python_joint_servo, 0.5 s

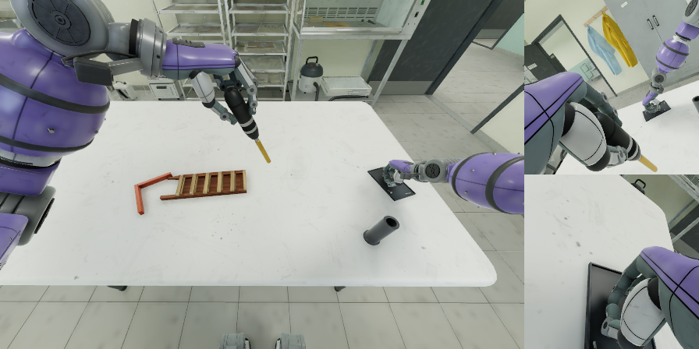R joints 99 59 -114 58 102 -14 4, 581 -483 768, 3 0 -100, 100 -9 3, 0, tips 18 40 106, 19 52 108, 7 44 67, -10 41 59. L joints 83 40 -31 117 91 -71 -5, 461 37 1136, 10 -40 -91, -34 85 -41, 22, tips 15 -25 124, 24 -62 125, 6 -61 125, -10 -43 56. Torso joints 430. Base. Head 0 50. Camera 164 0 1308, 64 0 -77, 0 -100 0
right.servo_j([1.726, 1.023, -1.989, 1.008, 1.774, -0.244, 0.067])
right.gripper.move(0.000)
right.move_thumb(0.018, 0.040, 0.106)
right.move_index(0.019, 0.052, 0.108)
right.move_middle(0.007, 0.044, 0.067)
right.move_ring(-0.010, 0.041, 0.059)
left.servo_j([1.455, 0.702, -0.541, 2.043, 1.585, -1.244, -0.095])
left.gripper.move(0.022)
left.move_thumb(0.015, -0.025, 0.124)
left.move_index(0.024, -0.062, 0.125)
left.move_middle(0.006, -0.061, 0.125)
left.move_ring(-0.010, -0.043, 0.056)
torso.move(0.430)
base.move(0.000, 0.000, 0.000)
head.move(0.000, 0.873)

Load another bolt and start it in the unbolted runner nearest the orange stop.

right.servo_j([1.756, 1.050, -2.005, 1.169, 0.897, -0.425, 1.194])
right.move_thumb(0.018, 0.044, 0.103)
right.move_index(0.020, 0.048, 0.105)
right.move_middle(0.007, 0.045, 0.063)
right.move_ring(-0.010, 0.042, 0.056)
left.servo_j([1.453, 0.703, -0.541, 2.043, 1.586, -1.243, -0.096])
left.gripper.move(0.007)
left.move_thumb(0.016, -0.047, 0.118)
left.move_index(0.022, -0.053, 0.122)
left.move_middle(0.005, -0.049, 0.120)
